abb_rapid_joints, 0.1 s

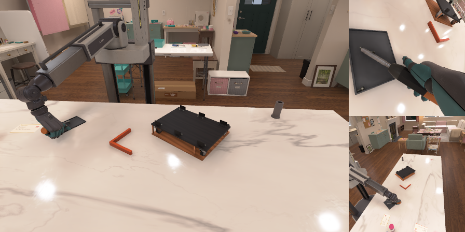R joints 12 75 234 16 -76 -110, 724 -111 9, 9 -37 -93, -2 93 -37, 0, tips 65 96 79, 21 41 86, 5 33 79, -11 31 73, -28 39 72. Torso joints 685. Base. Camera 1411 545 573, -85 -8 -52, -9 100 -1
MoveAbsJ [11.8,74.8,233.9,16.5,-75.7,-109.9], vmax, fine, tool0;
g_MoveTo 0.0;
Set_thumb [65.2,95.7,78.7];
Set_index [21.0,41.2,86.4];
Set_middle [4.8,32.9,79.0];
Set_ring [-11.0,31.1,73.1];
Set_little [-27.9,38.8,71.6];
Set_torso [685.2];
Set_base [0.0,0.0,0.0];

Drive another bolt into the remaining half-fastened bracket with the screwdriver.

MoveAbsJ [11.9,74.6,223.7,16.6,-75.5,-110.1], vmax, fine, tool0;
Set_thumb [64.2,95.5,79.8];
Set_index [21.1,39.2,80.7];
Set_middle [5.1,32.7,71.2];
Set_ring [-10.9,31.0,68.2];
Set_little [-27.9,38.3,69.1];
